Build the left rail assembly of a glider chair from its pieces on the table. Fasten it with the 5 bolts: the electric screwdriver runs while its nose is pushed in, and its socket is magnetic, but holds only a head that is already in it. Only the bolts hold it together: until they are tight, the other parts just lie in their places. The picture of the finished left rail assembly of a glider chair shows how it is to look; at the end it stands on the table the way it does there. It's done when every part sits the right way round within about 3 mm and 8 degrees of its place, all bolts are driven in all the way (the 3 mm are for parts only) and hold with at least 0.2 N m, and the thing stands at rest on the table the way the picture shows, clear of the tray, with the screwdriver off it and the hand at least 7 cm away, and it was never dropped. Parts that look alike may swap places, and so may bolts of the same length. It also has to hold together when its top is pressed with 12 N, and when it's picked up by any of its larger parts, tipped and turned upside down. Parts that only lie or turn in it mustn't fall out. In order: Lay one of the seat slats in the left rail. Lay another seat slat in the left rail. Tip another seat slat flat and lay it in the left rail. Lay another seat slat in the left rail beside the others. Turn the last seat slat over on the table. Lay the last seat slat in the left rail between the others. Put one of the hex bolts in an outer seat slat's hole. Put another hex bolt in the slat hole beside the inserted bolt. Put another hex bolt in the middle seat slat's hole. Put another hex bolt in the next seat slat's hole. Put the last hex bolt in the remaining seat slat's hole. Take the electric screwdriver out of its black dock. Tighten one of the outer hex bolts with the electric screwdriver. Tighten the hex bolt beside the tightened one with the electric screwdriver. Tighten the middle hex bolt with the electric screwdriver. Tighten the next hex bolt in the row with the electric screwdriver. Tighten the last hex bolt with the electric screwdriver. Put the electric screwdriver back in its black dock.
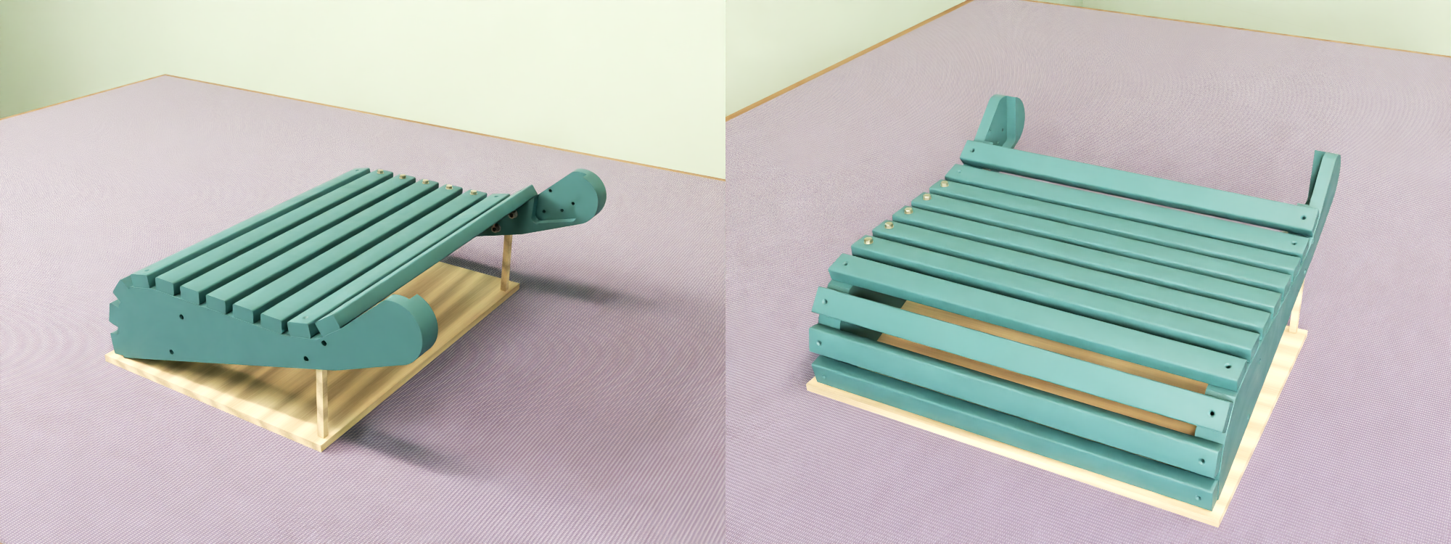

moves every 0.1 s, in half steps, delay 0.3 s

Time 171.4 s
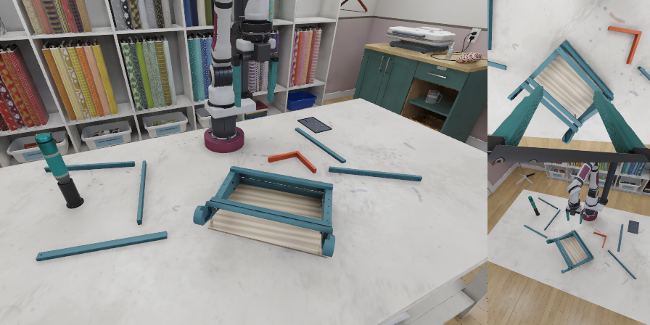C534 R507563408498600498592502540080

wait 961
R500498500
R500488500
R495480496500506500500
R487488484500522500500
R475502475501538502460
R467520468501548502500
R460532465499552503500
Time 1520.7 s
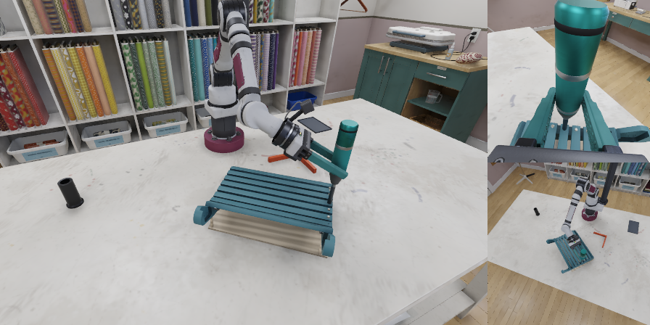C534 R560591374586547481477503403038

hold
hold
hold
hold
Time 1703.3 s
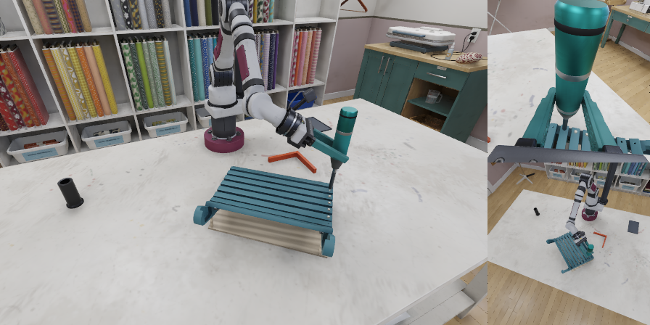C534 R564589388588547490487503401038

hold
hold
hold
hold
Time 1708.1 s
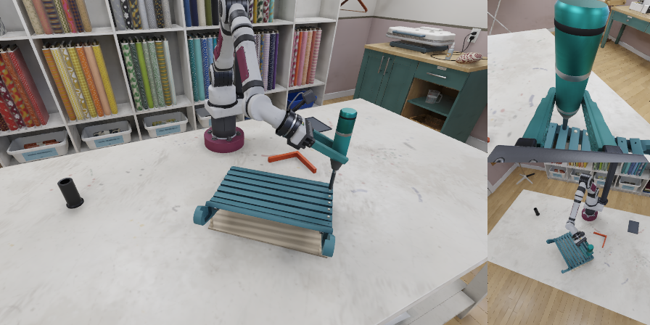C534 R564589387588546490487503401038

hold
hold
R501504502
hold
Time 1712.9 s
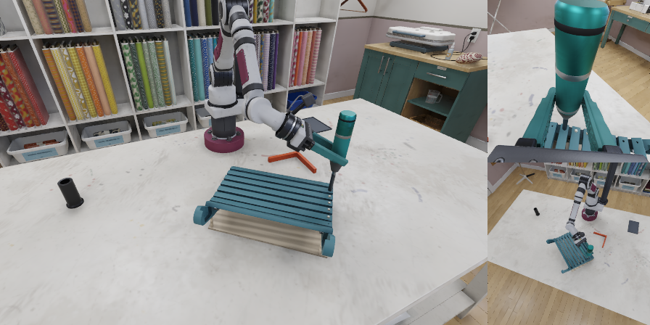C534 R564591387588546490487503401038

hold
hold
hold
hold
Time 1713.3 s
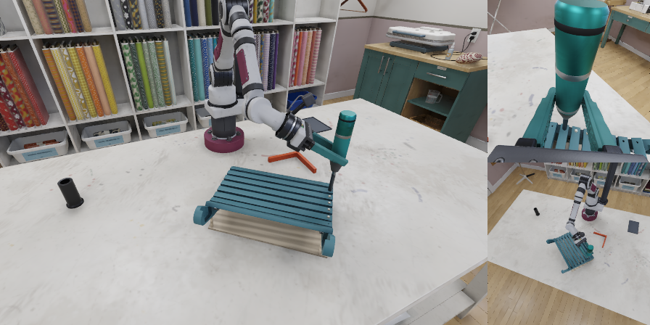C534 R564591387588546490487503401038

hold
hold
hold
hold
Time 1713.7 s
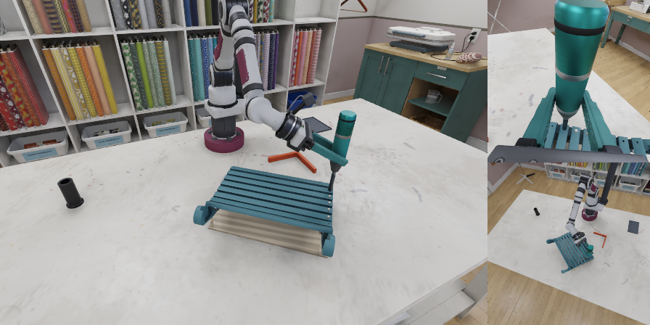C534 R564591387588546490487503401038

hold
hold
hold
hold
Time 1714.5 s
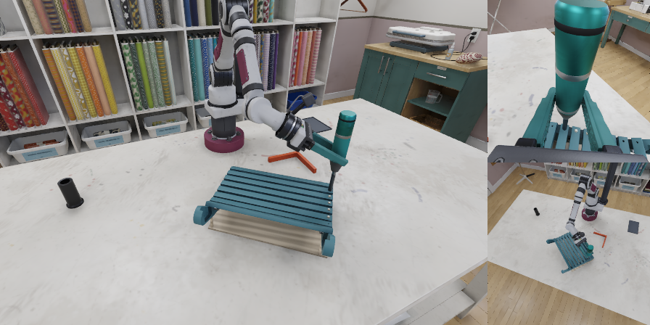C534 R564591387588546490487503401038

hold
hold
hold
hold
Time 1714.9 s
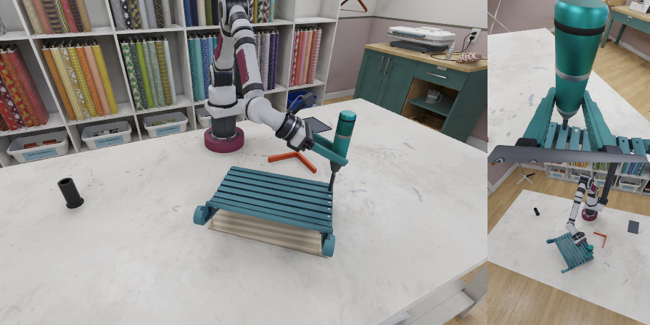C534 R564591387588546490487503401038

hold
hold
hold
hold
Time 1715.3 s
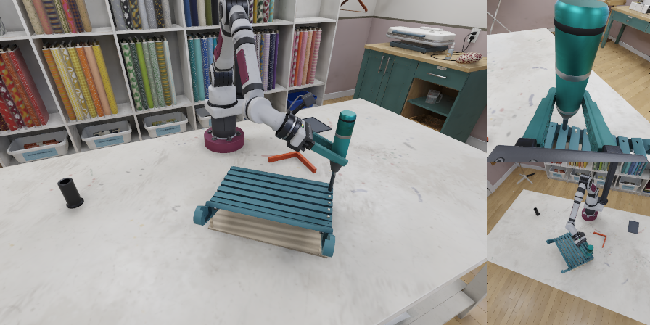C534 R564591387588546490487503401038

hold
hold
hold
hold
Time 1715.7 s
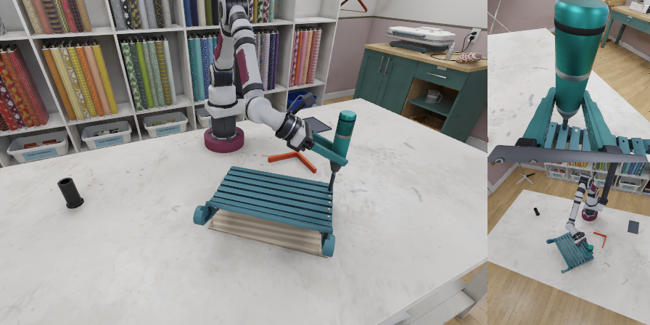C534 R564591387588546490487503401038

hold
hold
hold
hold
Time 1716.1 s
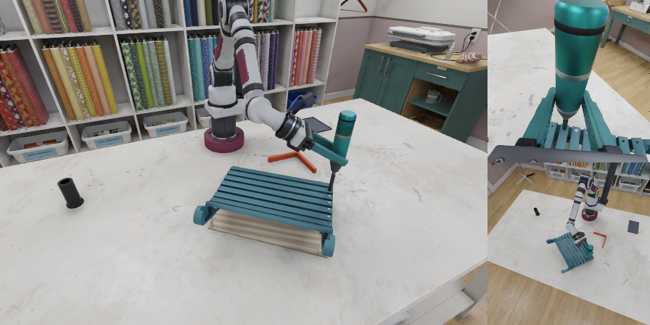C534 R564591387588546490487503401038

hold
hold
hold
hold
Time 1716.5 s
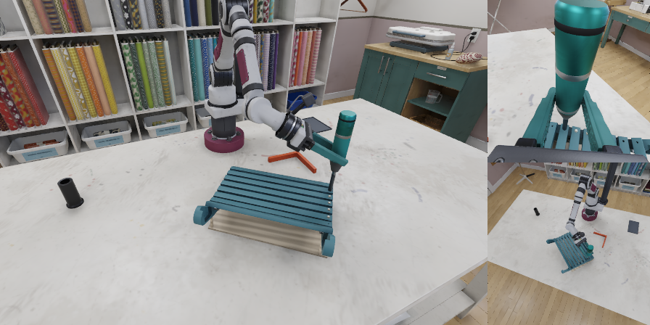C534 R564591387588546490487503401038

hold
hold
hold
hold
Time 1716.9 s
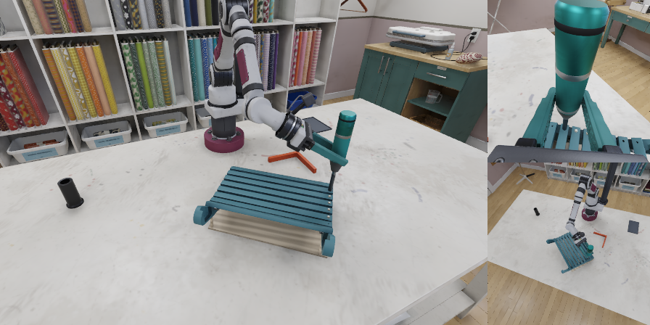C534 R564591387588546490487503401038

hold
hold
hold
hold
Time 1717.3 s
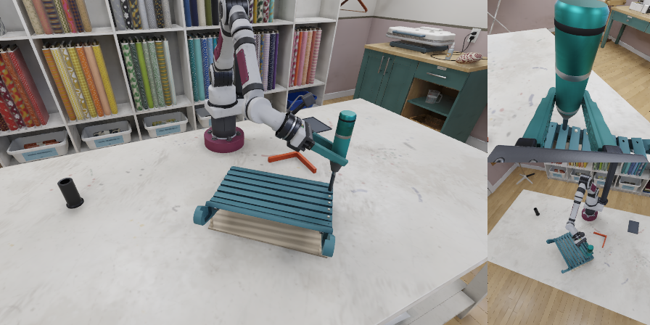C534 R564591387588546490487503401038

hold
hold
hold
hold
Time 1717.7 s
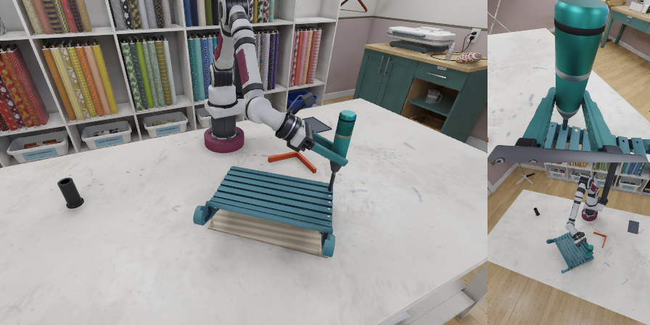C534 R564591387588546490487503401038

hold
hold
hold
hold
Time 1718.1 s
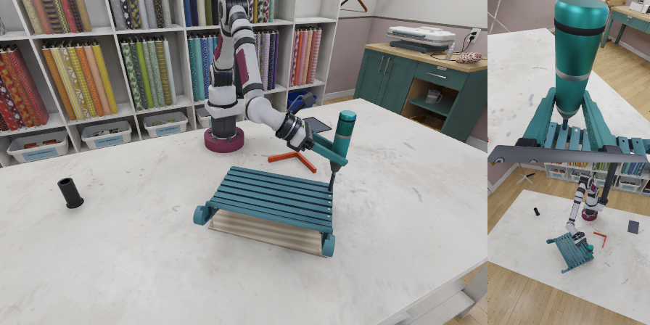C534 R564591387588546490487503401038

hold
hold
hold
hold
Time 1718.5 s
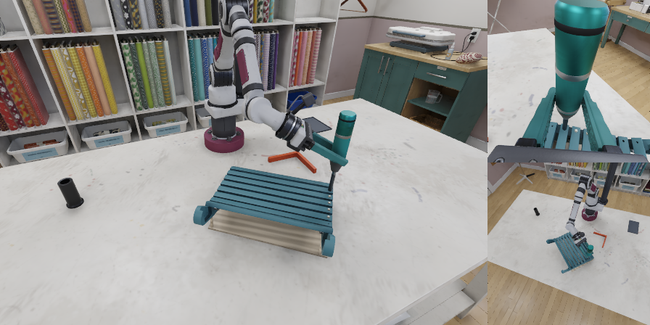C534 R564591387588546490487503401038

hold
hold
hold
hold
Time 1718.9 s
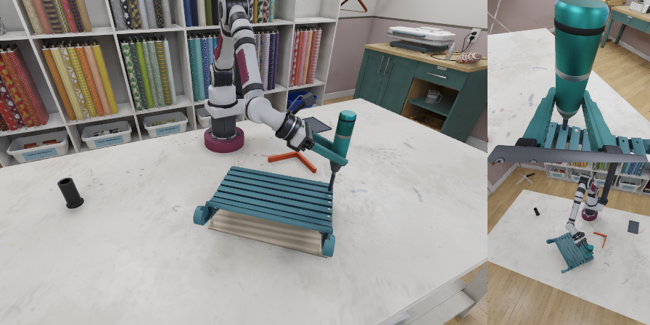C534 R564591387588546490487503401038

hold
hold
hold
hold
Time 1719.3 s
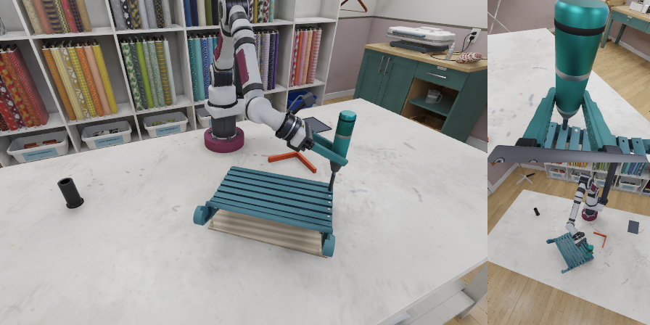C534 R564591387588546490487503401038

hold
hold
hold
hold
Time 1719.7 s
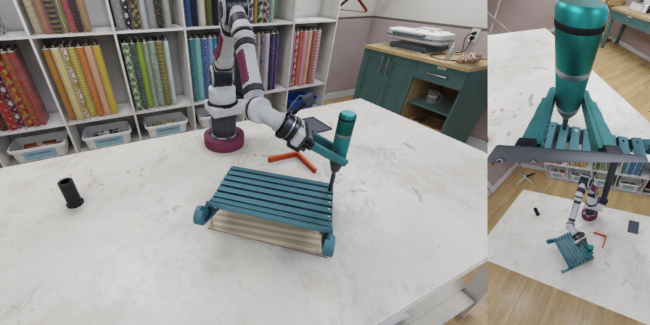C534 R564591387588546490487503401038

hold
hold
hold
hold
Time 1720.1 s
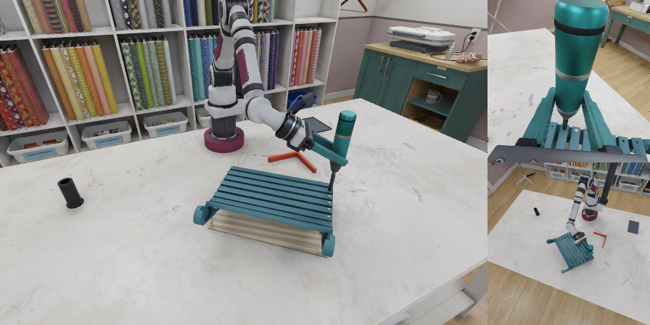C534 R564591387588546490487503401038

hold
hold
hold
hold
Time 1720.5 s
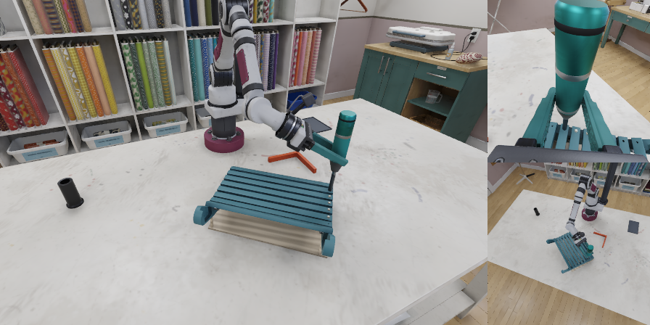C534 R564591387588546490487503401038

hold
hold
hold
hold
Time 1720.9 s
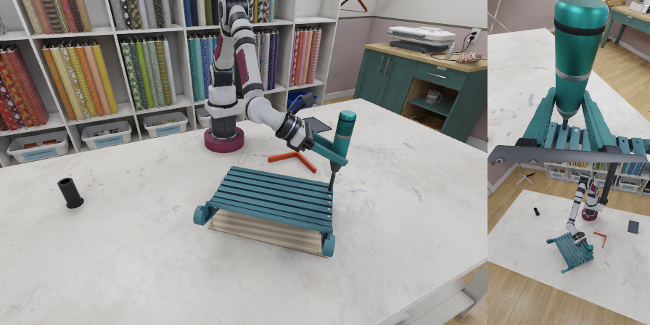C534 R564591387588546490487503401038

hold
hold
hold
hold
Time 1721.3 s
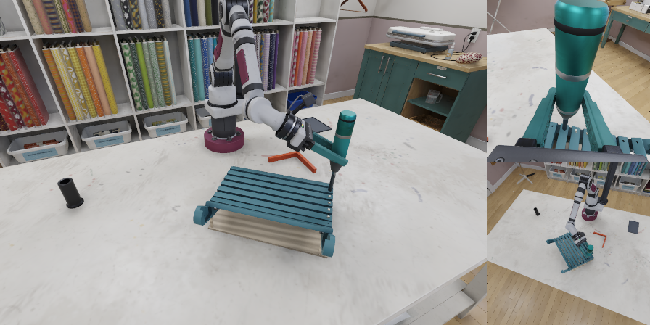C534 R564591387588546490487503401038

hold
hold
hold
hold
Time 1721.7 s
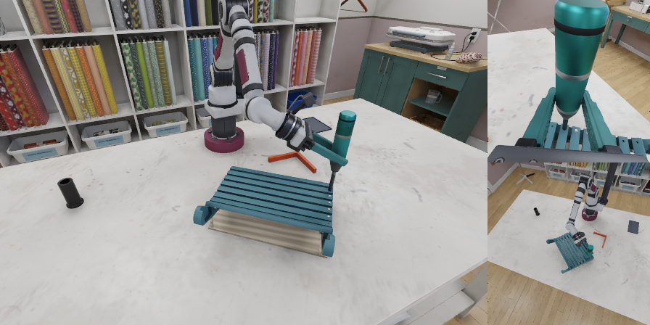C534 R564591387588546490487503401038

hold
hold
hold
hold
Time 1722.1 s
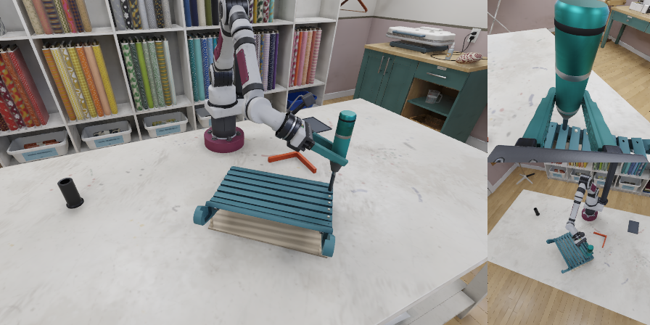C534 R564591387588546490487503401038

hold
hold
hold
hold
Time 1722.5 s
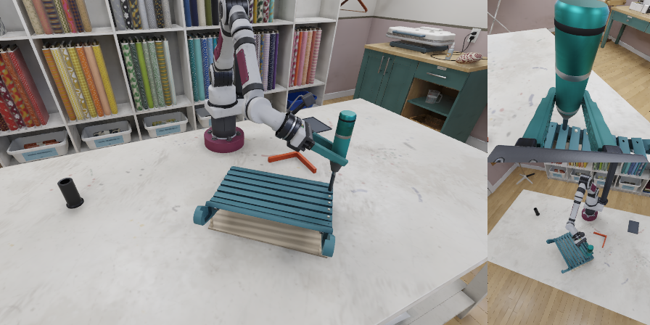C534 R564591387588546490487503401038

hold
hold
hold
hold
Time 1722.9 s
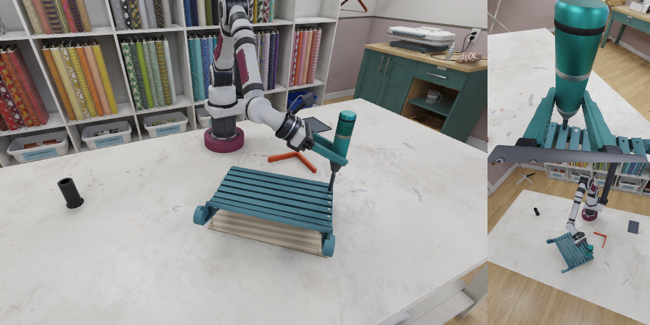C534 R564591387588546490487503401038

hold
hold
hold
hold
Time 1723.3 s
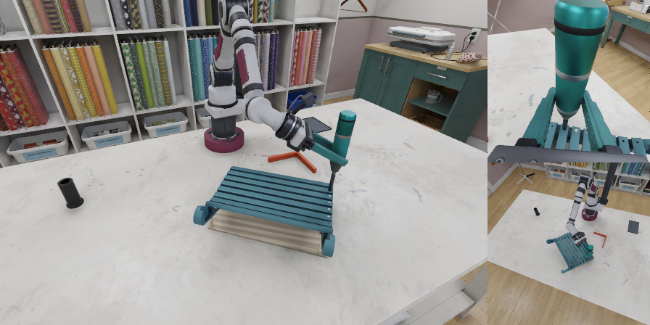C534 R564591387588546490487503401038

hold
hold
hold
hold
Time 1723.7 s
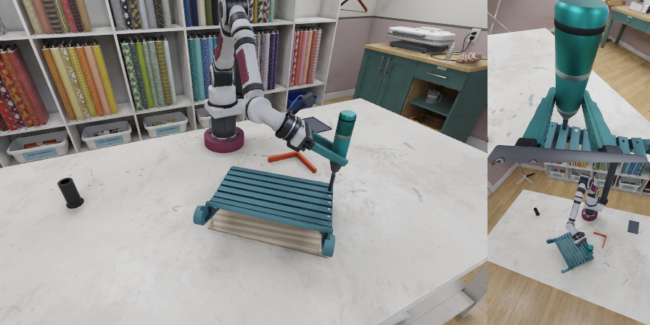C534 R564591387588546490487503401038

hold
hold
hold
hold
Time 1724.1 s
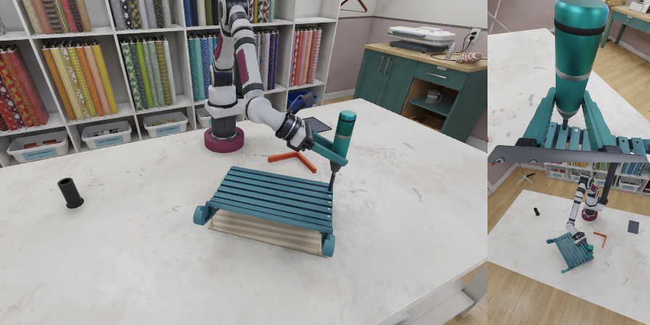C534 R564591387588546490487503401038

hold
hold
hold
hold
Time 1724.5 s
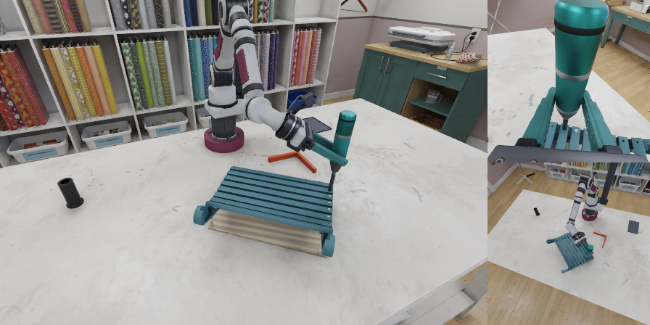C534 R564591387588546490487503401038

hold
hold
hold
hold
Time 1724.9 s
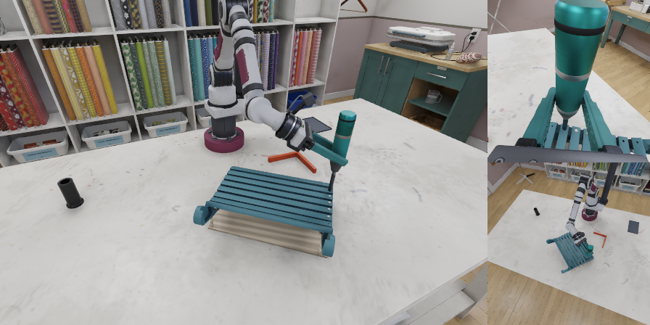C534 R564591387588546490487503401038

hold
hold
hold
hold
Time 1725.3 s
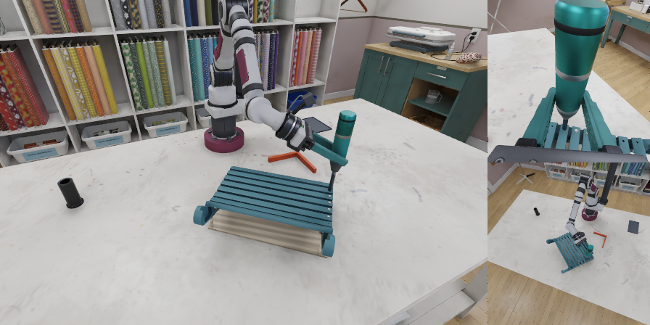C534 R564591387588546490487503401038

hold
hold
hold
hold
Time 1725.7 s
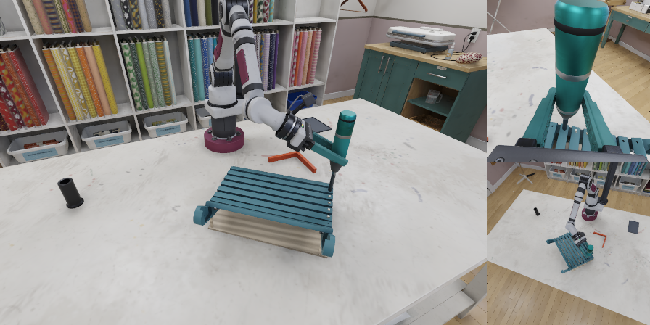C534 R564591387588546490487503401038

hold
hold
hold
hold
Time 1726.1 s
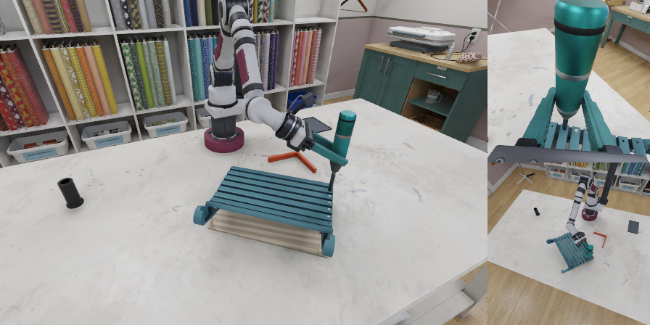C534 R564591387588546490487503401038

hold
hold
hold
hold
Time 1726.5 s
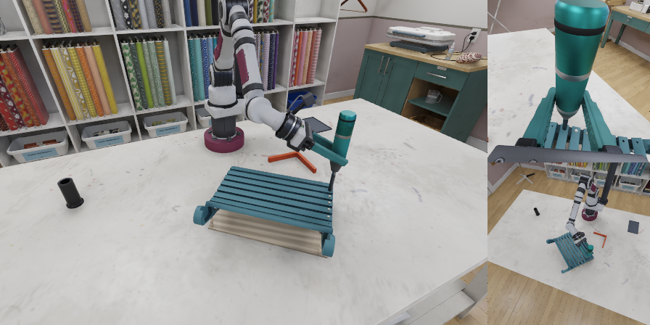C534 R564591387588546490487503401038

hold
hold
hold
hold
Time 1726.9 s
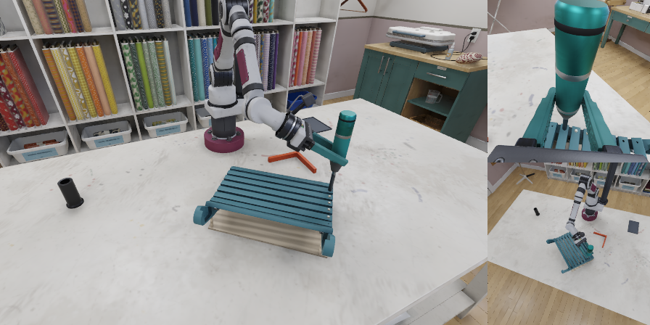C534 R564591387588546490487503401038

hold
hold
hold
hold
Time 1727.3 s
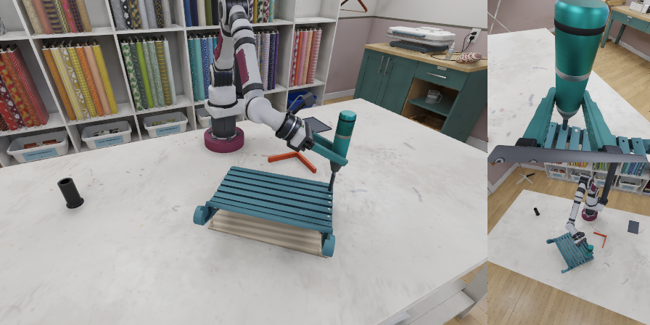C534 R564591387588546490487503401038

hold
hold
hold
hold
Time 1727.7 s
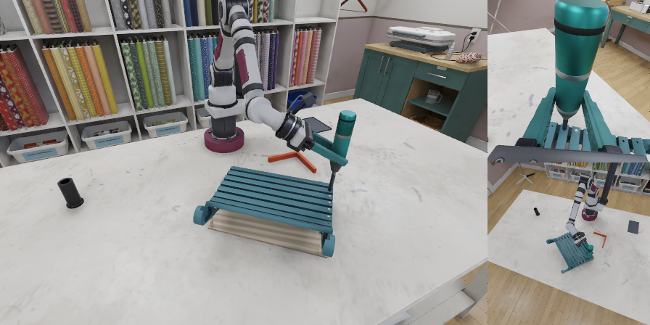C534 R564591387588546490487503401038

hold
hold
hold
hold
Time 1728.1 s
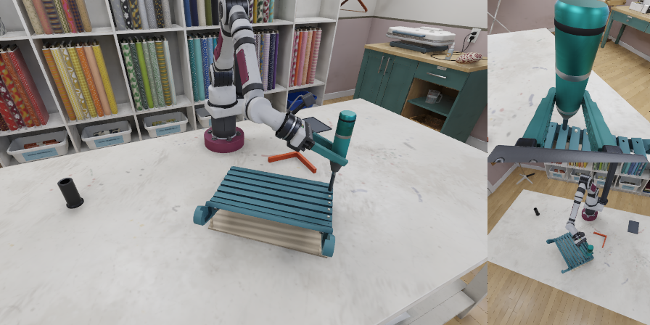C534 R564591387588546490487503401038

hold
hold
hold
hold
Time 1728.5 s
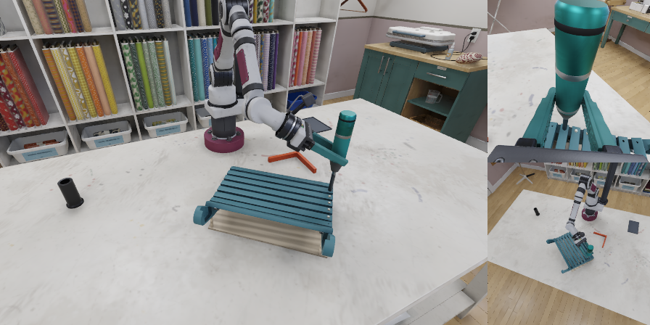C534 R564591387588546490487503401038

hold
hold
hold
hold
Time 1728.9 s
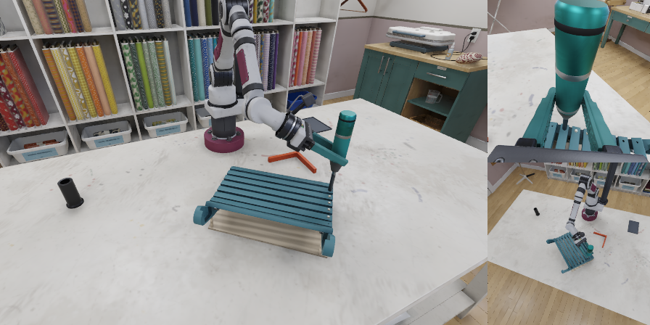C534 R564591387588546490487503401038

hold
hold
hold
hold
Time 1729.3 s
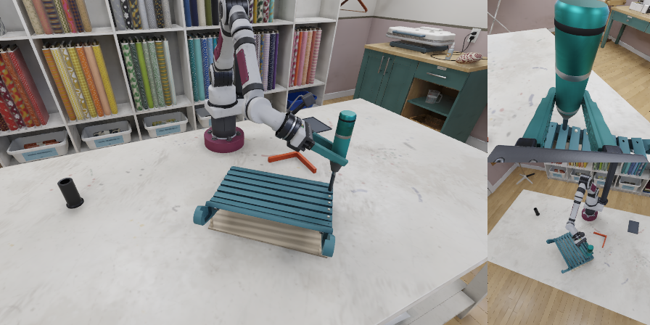C534 R564591387588546490487503401038

hold
hold
hold
hold
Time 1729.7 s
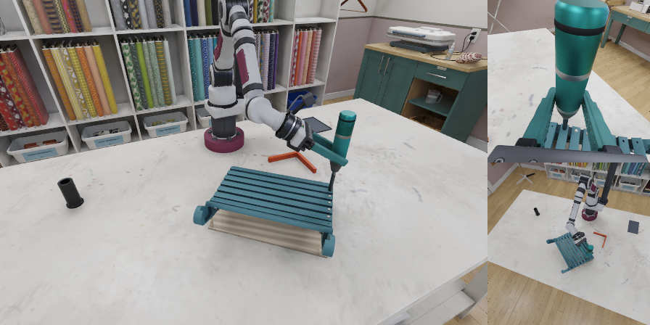C534 R564591387588546490487503401038

hold
hold
hold
hold
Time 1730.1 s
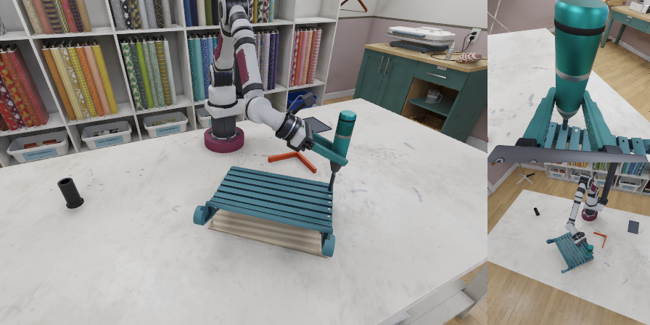C534 R564591387588546489487503401038

hold
hold
hold
hold
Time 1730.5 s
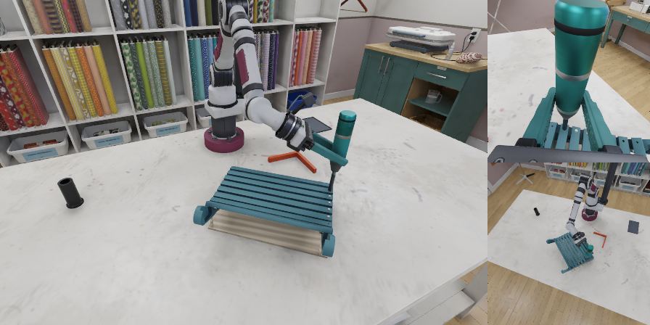C534 R564591387588546489487503401038

hold
hold
hold
hold
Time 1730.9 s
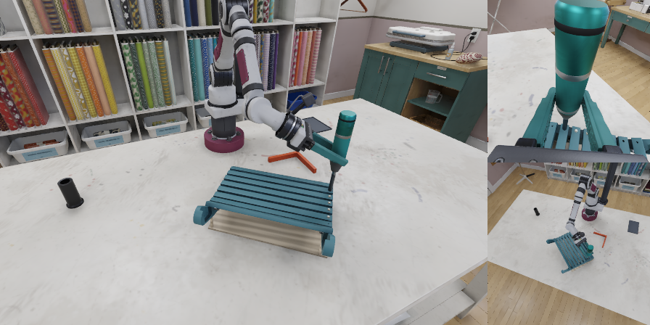C534 R564591387588546489487503401038

hold
hold
hold
hold
